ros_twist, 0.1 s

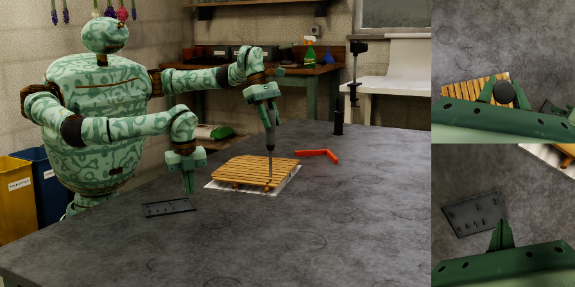R 639 -60 819, -1 8 -100, 53 85 7, 2. L 734 203 980, 42 -3 -91, -7 -100 0, 34. Base. Camera 1631 -921 1314, -69 68 -26, 71 71 -4

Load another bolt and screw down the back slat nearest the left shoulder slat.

right_twist: {linear: {x: -0.027, y: 0.079, z: 0.027}, angular: {x: 1.01, y: 0.20, z: -0.70}}
right_gripper: {position: 0.000}
left_twist: {linear: {x: 0.000, y: 0.000, z: 0.000}, angular: {x: 0.00, y: 0.00, z: 0.00}}
left_gripper: {position: 0.024}
cmd_vel: {linear: {x: 0.000, y: 0.000}, angular: {z: 0.00}}
